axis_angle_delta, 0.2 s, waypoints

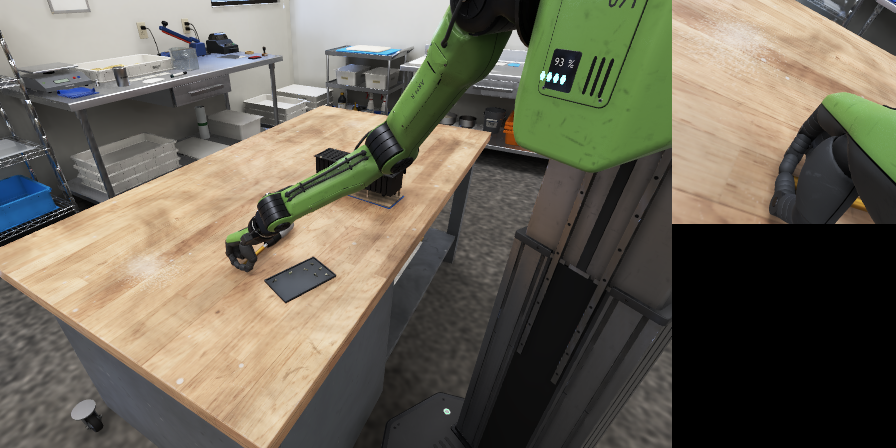R 404 -526 0, 14 3 -99, 40 -91 2, 0, tips 17 38 106, 19 51 108, 6 45 64, -10 42 57. Base. Camera 536 238 606, -40 -74 -54, -88 47 0

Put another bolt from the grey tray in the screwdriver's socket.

position: -0.1 -0.1 0.1; rotation: -0.45 0.89 -0.03 0.9; thumb: 0.0 0.2 -0.1; index: 0.1 -0.5 -0.4; middle: 0.0 0.0 0.0; ring: 0.0 0.0 0.0
base: 0.0 0.0 0.0
